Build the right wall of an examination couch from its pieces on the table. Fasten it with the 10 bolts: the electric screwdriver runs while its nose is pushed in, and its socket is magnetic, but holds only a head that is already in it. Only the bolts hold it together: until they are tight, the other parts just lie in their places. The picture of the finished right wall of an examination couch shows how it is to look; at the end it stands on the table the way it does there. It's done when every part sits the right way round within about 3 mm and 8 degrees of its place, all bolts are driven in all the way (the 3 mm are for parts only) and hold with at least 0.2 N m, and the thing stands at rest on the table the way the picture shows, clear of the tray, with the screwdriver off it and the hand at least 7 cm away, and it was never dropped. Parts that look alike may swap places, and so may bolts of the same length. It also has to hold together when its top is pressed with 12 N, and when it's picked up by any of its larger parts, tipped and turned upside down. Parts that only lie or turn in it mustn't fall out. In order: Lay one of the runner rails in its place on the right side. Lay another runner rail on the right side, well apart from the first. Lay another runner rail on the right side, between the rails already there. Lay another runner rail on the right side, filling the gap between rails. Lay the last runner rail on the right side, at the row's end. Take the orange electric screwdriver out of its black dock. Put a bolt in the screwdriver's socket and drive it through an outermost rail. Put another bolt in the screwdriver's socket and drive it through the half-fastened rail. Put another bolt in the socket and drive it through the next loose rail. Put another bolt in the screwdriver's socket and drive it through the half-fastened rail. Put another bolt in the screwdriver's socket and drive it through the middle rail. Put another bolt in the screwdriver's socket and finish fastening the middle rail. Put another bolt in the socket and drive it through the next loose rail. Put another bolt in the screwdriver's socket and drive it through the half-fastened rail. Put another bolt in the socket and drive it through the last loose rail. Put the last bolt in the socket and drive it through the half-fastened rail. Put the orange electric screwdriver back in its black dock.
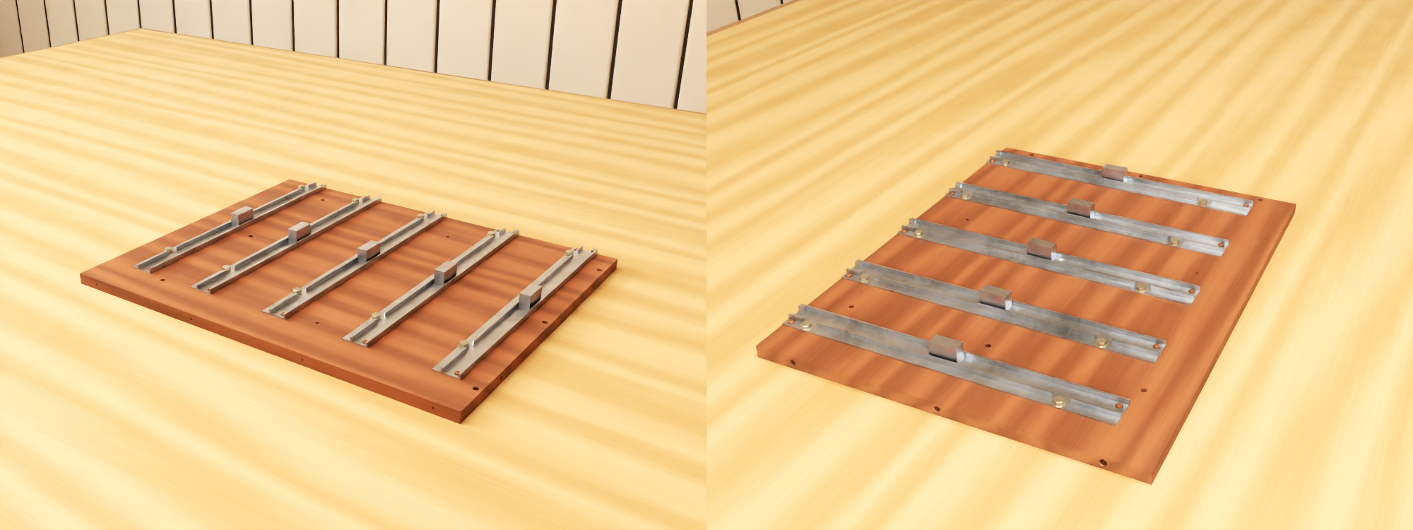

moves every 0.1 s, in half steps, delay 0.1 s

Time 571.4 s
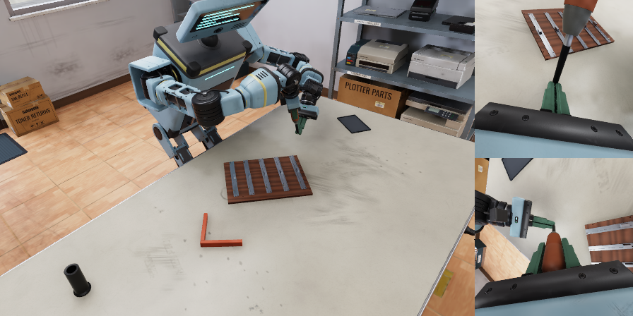C536 R545668553519591537532530410031e466629498 L552701566465565433412500547001e567665679

R499502501483420466500
R500502503486444477500
R499500501494476489500
hold
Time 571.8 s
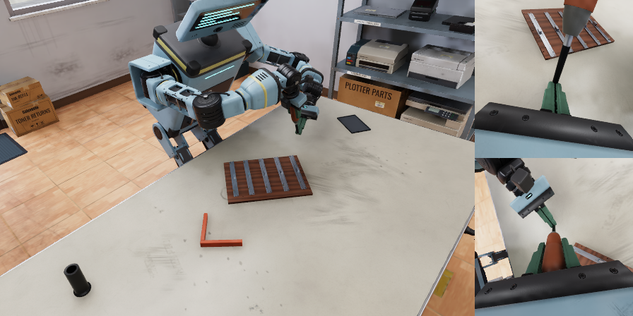C536 R544669553520591537570513430031e466631498 L551701566465565433412500547002e567665679

hold
hold
hold
hold
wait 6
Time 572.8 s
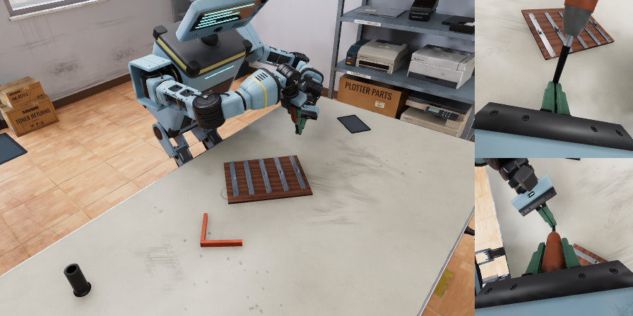C536 R544669553520591537570513430031e465631497 L551701566464565433412500547002e567665679

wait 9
L499500499500500500514
hold
R501500501
hold
hold
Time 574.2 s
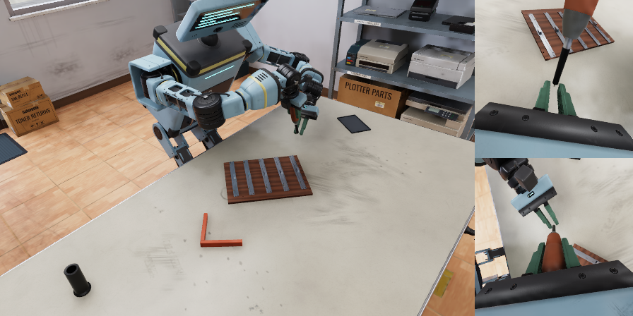C536 R544669553520591537570513430031e466631498 L551701566464565433412500547016e567665679

hold
L501500501
R500494497 L503500505
R497488495 L506502514500500500540
R499488489500512508500 L511496521505506491540
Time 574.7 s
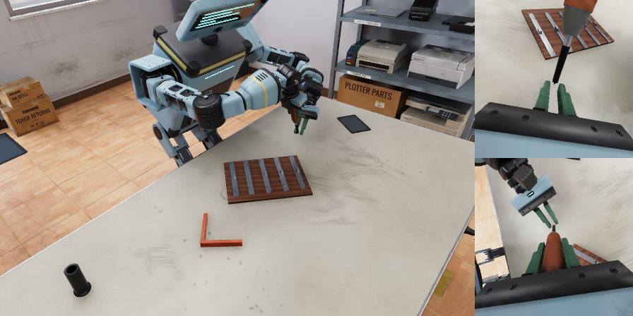C536 R544668552520591537569514429031e465631497 L552701568465566434412500547026e566664680

R499494483501528517500 L514488526512514478540
R497498476500542524500e504476504 L521480540519522466526
R497498468497554530500 L528476555526530459500
R493498456496562531500 L538468572527534457500
